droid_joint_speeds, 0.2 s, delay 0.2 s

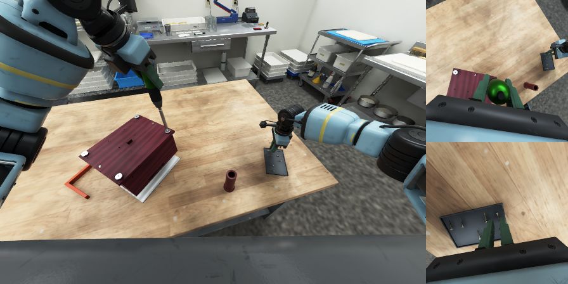R joints 100 36 -101 65 -92 69 -51, 595 -302 792, 0 1 -100, 99 -15 0, 13. L joints 101 30 -43 99 70 -110 25, 560 162 1152, 37 -21 -90, -50 -87 0, 32. Torso joints 441. Base. Camera 172 -1 1348, 64 -1 -77, -1 -100 0

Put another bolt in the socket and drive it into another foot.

[0.00, 0.00, 0.00, 0.00, 0.00, 0.00, 0.00, 0.88, -0.02, 0.01, 0.00, 0.03, 0.00, 0.01, 0.01, 1.00, 0.000, 0.000, 0.000, 0.00]
